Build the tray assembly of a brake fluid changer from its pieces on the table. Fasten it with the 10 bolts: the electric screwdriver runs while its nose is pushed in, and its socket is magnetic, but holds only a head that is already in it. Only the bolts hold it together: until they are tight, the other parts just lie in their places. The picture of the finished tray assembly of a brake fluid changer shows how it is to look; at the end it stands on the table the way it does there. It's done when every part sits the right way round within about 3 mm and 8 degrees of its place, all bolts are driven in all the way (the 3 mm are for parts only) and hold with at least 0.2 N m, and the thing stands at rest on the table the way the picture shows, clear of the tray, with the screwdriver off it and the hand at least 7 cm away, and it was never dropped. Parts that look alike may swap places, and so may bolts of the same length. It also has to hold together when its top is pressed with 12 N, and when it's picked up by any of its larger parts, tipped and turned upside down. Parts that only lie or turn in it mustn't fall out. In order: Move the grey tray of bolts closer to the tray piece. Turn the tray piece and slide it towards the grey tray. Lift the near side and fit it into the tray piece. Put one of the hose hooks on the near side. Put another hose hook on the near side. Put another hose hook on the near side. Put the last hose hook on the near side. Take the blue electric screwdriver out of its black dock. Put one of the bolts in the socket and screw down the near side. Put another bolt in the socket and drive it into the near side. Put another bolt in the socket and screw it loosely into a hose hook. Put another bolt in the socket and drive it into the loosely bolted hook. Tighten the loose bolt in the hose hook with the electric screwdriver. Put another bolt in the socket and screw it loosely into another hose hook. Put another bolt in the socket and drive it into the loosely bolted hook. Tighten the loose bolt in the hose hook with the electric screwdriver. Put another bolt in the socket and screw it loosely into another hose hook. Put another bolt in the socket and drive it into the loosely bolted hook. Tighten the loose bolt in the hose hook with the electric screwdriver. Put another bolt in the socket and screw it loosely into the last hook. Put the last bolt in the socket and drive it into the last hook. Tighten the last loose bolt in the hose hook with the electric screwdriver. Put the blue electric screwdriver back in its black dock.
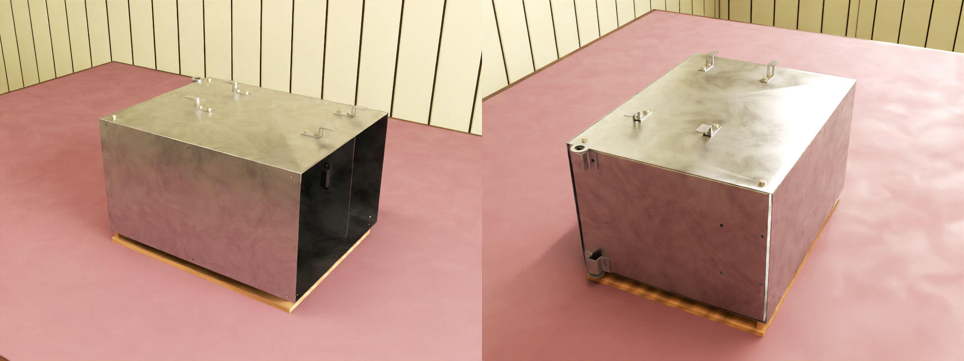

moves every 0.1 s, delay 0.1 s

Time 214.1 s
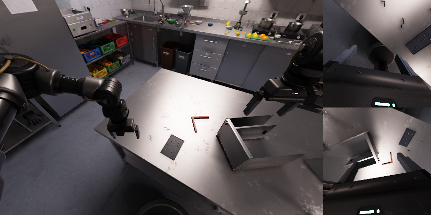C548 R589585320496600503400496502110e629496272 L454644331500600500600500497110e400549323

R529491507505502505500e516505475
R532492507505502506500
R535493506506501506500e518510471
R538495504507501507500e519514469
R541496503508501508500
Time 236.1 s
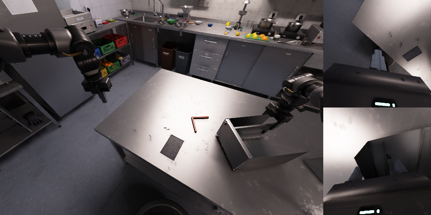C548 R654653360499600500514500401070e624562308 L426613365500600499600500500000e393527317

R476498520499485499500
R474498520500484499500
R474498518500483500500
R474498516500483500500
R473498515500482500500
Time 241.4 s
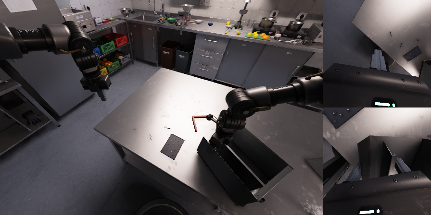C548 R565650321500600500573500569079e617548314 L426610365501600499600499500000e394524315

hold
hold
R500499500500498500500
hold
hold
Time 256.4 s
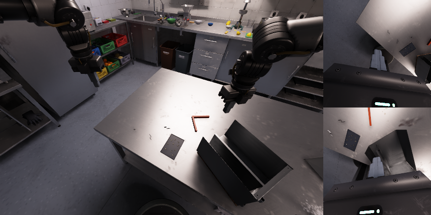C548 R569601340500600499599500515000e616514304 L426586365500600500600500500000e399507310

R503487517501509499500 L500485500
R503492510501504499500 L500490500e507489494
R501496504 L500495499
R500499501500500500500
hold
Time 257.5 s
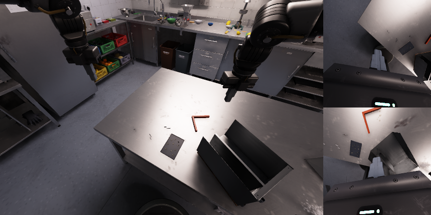C548 R571595348500600500600500500000e613512305 L426579365500600499600500500000e402501307

R491500505500498500500 L489500495500498500500 B500500519
R483500508500497500500 L482500491500497500500 B500500529
R477499510500496500500 L476501488500496500500 B500500538
R476499510500496499500e479495510 L475501487500495500500 B500500546
R478499509500496499500 L477500487501495500500 B500500554
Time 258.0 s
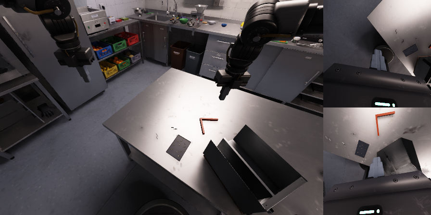C548 R563595352500600500600500505000e605511309 L418579360500600499600500506000e395501303

R481499508500496500500 L480499488500496500500 B500500560
R484499506500496500500 L483499488500497500500 B500500566
R486499505500497500500 L485499490500497500500 B500500571
R486500505501497500500 L486499490500497500500 B500500576
R487500505501497500500 L487500491500497500500 B500500579
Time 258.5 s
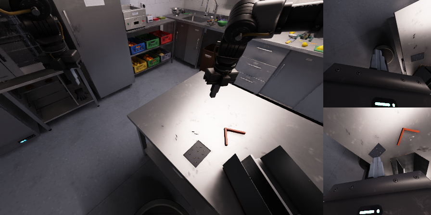C548 R556595355500600499599500511000e601510309 L410579356500600500599500511000e390501301

R489500503 L490500492 B500500582
R492499502500498500500 L492499494500499500500 B500500583
R495499501 L495499496500499500500 B500500581
B500500581
R502500499 L502499500 B500500579
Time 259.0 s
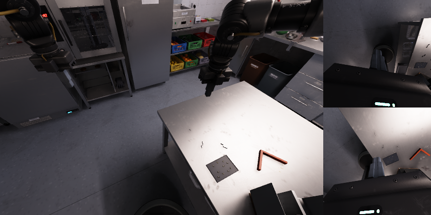C548 R552595357500600500599500514000e594511314 L406579353500600500599500514000e383502295

R504500498500501500500 L504499502 B500500576
R506500498 L506500503500501500500 B500500572
R509500497500502500500 L509500505500502500500 B500500565
R512500495500503500500 L512499507500503500500 B500500560
R515499494500503500500 L515499509500503500500 B500500552
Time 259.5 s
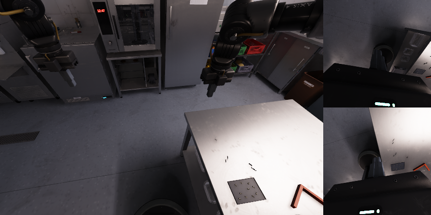C548 R554595356501600500599500512000e598511311 L408579355501600500599499513000e387502299

R517499493500503501500 L517500509500503500500 B500500543
R519500492500503501500 L519500510500503501500 B500500536
R520501492500504500500 L520499511500504501500 B500500527
R521501491500504500500 L522499512500504500500 B500500518
R521500490500505500500 L523500513500505500500
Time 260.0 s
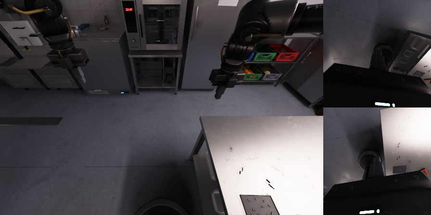C548 R564595352500600500600500506000e606511309 L418579361500600499600500506000e395501303

R521500489500505500500 L523500512500505500500e522498510 B498500501
R518500491500504500500 L521499510500504500500 B494500500
R512500493 L513499505 B488500500
R506498494 L506499501501501500500 B482500499
B476500499
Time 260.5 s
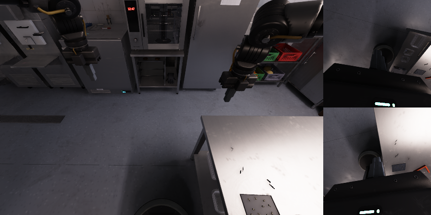C548 R570596348500600500600500500000e611512305 L425579364500600499600500501000e401501307

B470500500
B466500500
R500500499 B461500500
B456500500
B451500500
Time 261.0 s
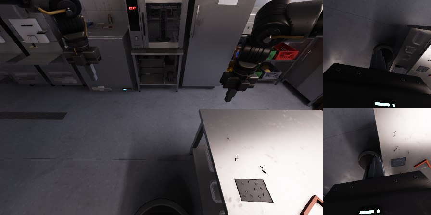C548 R571595348500600499600500500000e612512304 L426579365500600500600500500000e402501306

B447500500
B443500500
B439500500
B436500500
B434500500
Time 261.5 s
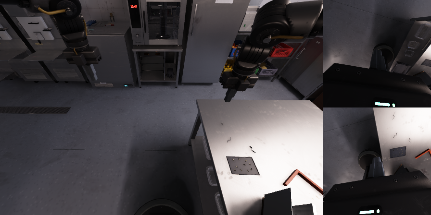C548 R571595348500600500600500500000e613512308 L426579365500600500600500500000e402501310

B431500500
B429500500
B427500500
B425500500
B425500500
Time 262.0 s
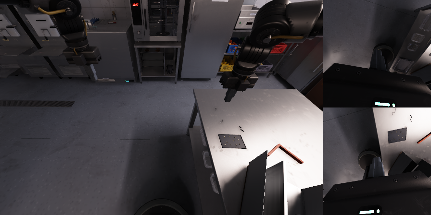C548 R571595348500600500600500500000e613512304 L426579365500600500600500500000e402501306

B426500500
B425500500
B426500500
B427500500
B427500500
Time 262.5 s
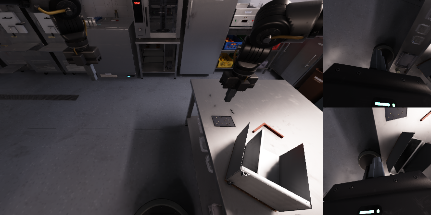C548 R571595348500600500600500500000e613512309 L426579365500600500600500500000e402501311

B430500500
B432500500
B434500500
B437500500
B441500500
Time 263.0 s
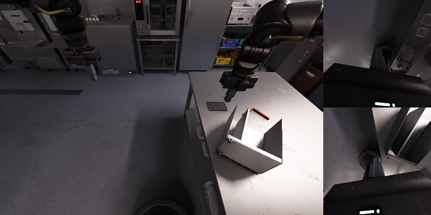C548 R571595348500600500600500500000e613512308 L426579365500600500600500500000e402501310

B445500500
B449500500
B453500500
B458500500
B463500500
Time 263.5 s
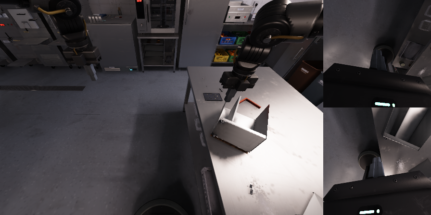C548 R571595348500600500600500500000e613512305 L426579365500600500600500500000e402501307

B467500500
B473500500
B478500500
B484500500
B490500500
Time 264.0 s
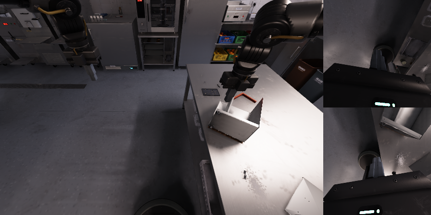C548 R571595348500600500600500500000e613512305 L426579365500600500600500500000e402501307

B495500500
R501501501500501500500 L501501502 B499500496
R505500498 L506501504500501500500 B500500487
R513500494500503500500e510498491 L515500507500503500500 B500500475
R521500489500504500500 L524499509500504500500 B500500464
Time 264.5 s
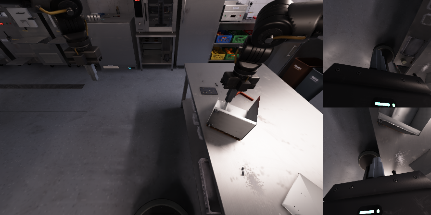C548 R573595346501600500600499498000e616512303 L429579366501600500600499499000e406501308

R525500485500505501500 L530498510500505500500 B501500454
R525500485500505501500 L529499511500505501500 B500500445
R522501487500505500500 L526500511500505501500 B500500437
R518500488500504500500 L522500508500504500500 B500500432
R515499488500504500500 L518499506500504500500 B500500426
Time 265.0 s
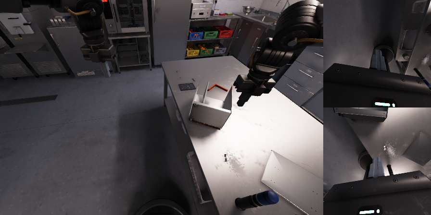C548 R583595340500600500599500490000e624513295 L441579371500600499600500490000e417502312

R512499489500503500500 L516499505500503500500 B500500422
R510499491500502500500 L514499503501502500500 B500500421
R507500495 L510500502500502500500 B500500420
R503500497500501499500 B500500421
R499499499 B500500424
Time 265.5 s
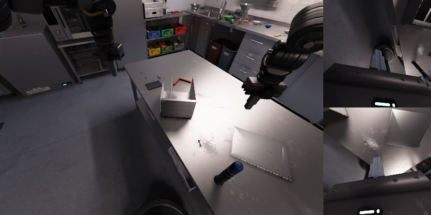C548 R588595337499600500599501487000e626514296 L447579373500600499599500486000e420503312

R496499502500500500500 L495499498501499500500 B500500430
R492499505500498500500 L490499496501498500500 B500500435
R489499507500497500500 L486500495500497499500 B500500442
R486499508500497500500 L482500494500497499500 B500500451
R483500511500497500500 L478501493500496500500 B500500461
